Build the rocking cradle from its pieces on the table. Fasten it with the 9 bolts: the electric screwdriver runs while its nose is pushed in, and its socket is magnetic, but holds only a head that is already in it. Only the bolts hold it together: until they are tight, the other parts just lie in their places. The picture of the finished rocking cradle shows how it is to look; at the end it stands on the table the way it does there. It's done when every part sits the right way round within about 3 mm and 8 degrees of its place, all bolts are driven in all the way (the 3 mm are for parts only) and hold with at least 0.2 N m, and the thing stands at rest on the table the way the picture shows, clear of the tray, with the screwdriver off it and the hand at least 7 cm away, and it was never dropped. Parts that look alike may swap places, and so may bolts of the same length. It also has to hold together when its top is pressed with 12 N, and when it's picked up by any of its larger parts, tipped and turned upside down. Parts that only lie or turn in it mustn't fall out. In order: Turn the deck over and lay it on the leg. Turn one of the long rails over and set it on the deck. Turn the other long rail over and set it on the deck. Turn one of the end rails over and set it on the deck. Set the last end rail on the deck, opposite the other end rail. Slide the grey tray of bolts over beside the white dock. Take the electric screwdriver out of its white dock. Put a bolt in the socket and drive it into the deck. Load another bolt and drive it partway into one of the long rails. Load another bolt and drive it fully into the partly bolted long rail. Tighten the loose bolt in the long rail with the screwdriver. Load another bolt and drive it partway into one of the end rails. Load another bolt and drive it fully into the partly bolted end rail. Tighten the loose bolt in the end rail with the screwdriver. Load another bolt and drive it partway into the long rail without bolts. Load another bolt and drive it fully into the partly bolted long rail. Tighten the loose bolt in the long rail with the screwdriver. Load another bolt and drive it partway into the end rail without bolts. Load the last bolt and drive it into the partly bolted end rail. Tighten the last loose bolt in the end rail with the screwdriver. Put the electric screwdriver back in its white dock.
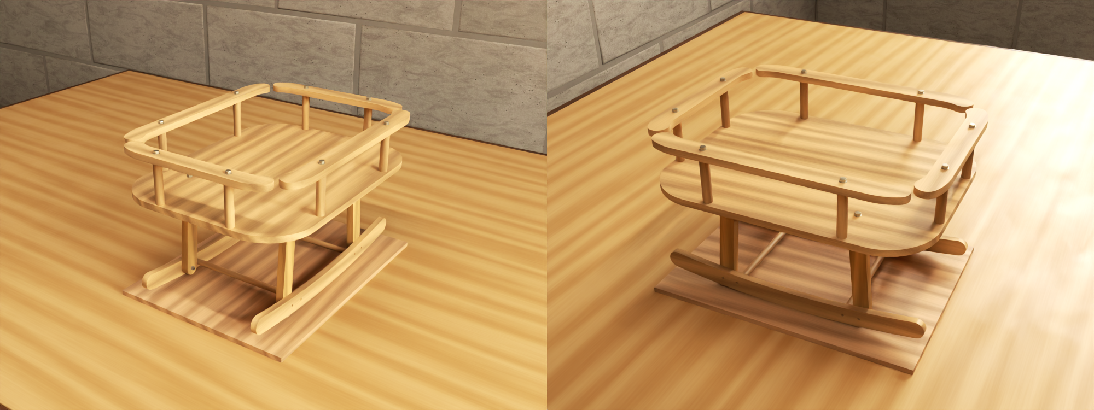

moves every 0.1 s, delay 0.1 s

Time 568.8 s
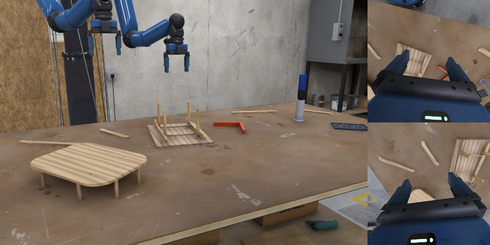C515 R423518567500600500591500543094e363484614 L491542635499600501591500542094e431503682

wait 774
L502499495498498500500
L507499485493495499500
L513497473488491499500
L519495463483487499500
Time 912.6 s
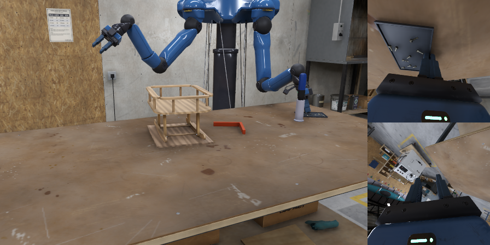C515 R391514649442558443575565488037e463541720 L668600672531595493521501598004e625574747

L480499513
L482499511
L486499509
L489499507
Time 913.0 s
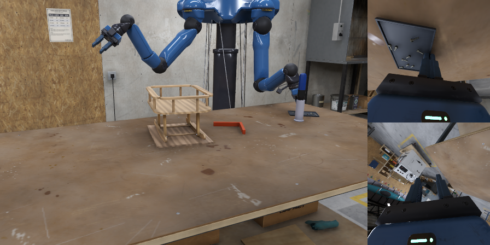C515 R391514649442558443575565488037e463541720 L661600677531595493521501598003e623574752

L493499504
L496499502
hold
hold
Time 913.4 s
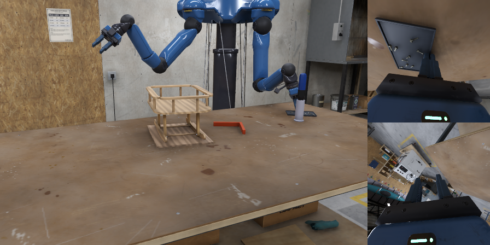C515 R391514649442558443575565488037e463541720 L659600678530595493521501598003e622575753

hold
hold
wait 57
L499499500501501500515
L499499500501501500511
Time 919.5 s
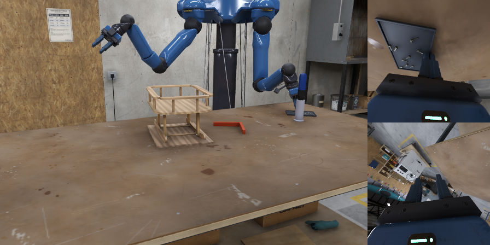C515 R391514649442558443575565488037e463541720 L659600678530595493521500598003e622575753

hold
hold
hold
hold
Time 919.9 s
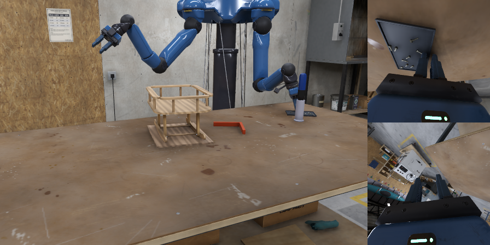C515 R391514649442558443575565488037e463541720 L659599678530595494522500598014e623574753

R503500497 L500498499
R510501489500498499500 L500490499
R519502481499496498500 L502482497498500500500
R528503473499494497500 L506478491495501499500
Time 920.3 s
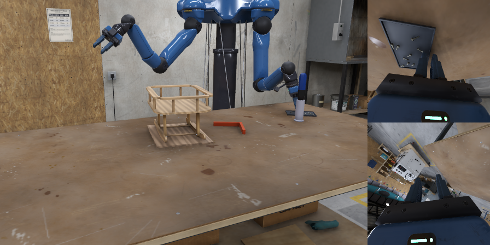C515 R395515645444558441577563490037e465541718 L659595677530595492522501598014e623574751

R535503467499493496500 L512477483491501497500
R539501465499493496500 L519475475485500497500
R540501466499493496500 L525472470481500497500
R540503468499493496500 L530470471479499496500
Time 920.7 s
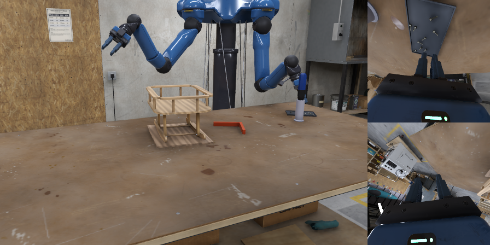C515 R412516630455560434581558498037e471540712 L667584667534590473523520595014e625574747

R542505471499493496500 L533469473478498496500
R544505473500493495500 L534470477477497497500
R546505474500492495525 L535470480477497497500
R546504475500492496500 L534469484479497496500
